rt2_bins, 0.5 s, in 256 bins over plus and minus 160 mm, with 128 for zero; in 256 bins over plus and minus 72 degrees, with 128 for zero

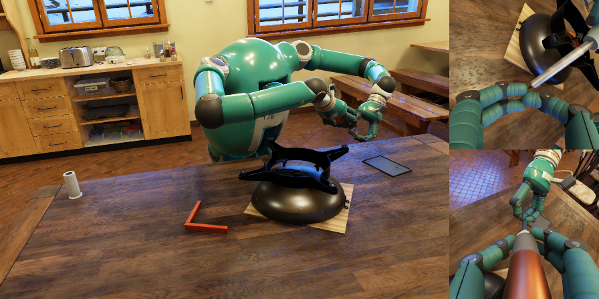R 443 13 221, -2 76 -65, 91 28 30, 18, tips 0 -19 146, 12 16 146, -12 17 146. L 439 102 134, 0 -72 -69, -64 -53 55, 0, tips 0 6 128, 12 -4 130, -12 -5 129. Base. Camera 1001 -917 614, -73 55 -41, 63 77 -8

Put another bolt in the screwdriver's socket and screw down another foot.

0 128 128 128 128 128 128 249 128 128 128 128 128 128 128 128 128 128 128 128 128 128 128 255 128 128 128 128 128 128 128 128 128 128 128 128
